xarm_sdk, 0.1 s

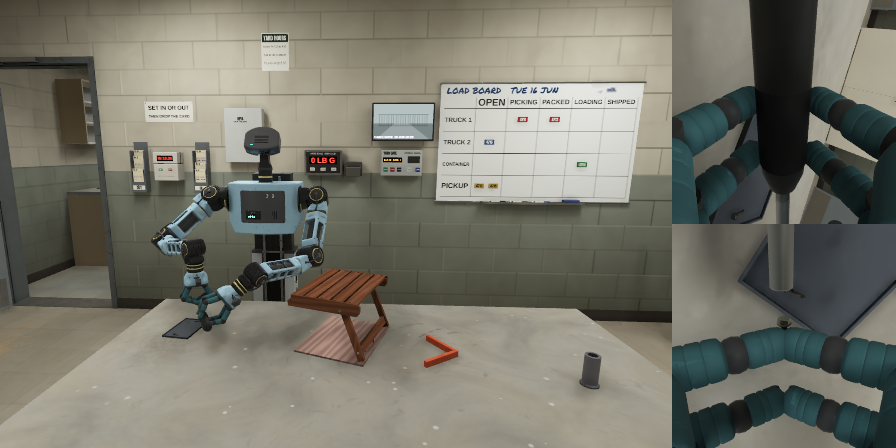R 450 -176 60, 0 1 -100, 50 -87 -1, 0, tips 19 -4 109, 19 5 109, -19 6 109, -19 -6 109. L 586 -95 72, 41 -71 -58, 28 -50 82, 22, tips 19 19 130, 19 -19 130, -19 -19 130, -19 19 130. Base. Camera 1825 425 625, -98 -6 -18, -6 100 0
right.set_servo_cartesian([450.0, -176.0, 59.9, -179.5, -0.1, 29.8])
right.set_gripper_position(0)
right.move_thumb(18.6, -4.0, 108.8)
right.move_index(18.6, 4.6, 108.6)
right.move_middle(-18.6, 5.9, 109.0)
right.move_ring(-18.6, -5.9, 109.0)
left.set_servo_cartesian([585.5, -95.3, 72.3, 125.2, -0.5, 29.8])
left.set_gripper_position(164)
left.move_thumb(18.5, 18.9, 130.1)
left.move_index(18.6, -18.9, 129.8)
left.move_middle(-18.6, -18.9, 129.9)
left.move_ring(-18.6, 19.0, 129.8)
base.move(0.0, 0.0, 0.0)

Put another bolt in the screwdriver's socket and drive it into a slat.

right.set_servo_cartesian([450.0, -176.0, 60.0, -179.6, -0.1, 29.8])
right.move_thumb(18.6, -1.8, 107.2)
right.move_index(18.6, 0.9, 106.1)
right.move_middle(-18.6, 1.0, 105.8)
right.move_ring(-18.6, -1.1, 105.8)
left.set_servo_cartesian([585.3, -95.2, 73.0, 125.2, -0.6, 29.8])
left.set_gripper_position(53)
left.move_thumb(18.5, -3.0, 120.7)
left.move_index(18.6, 15.8, 109.0)
left.move_middle(-18.6, 17.7, 106.2)
left.move_ring(-19.6, -16.0, 109.8)
base.move(0.1, -0.2, 0.0)
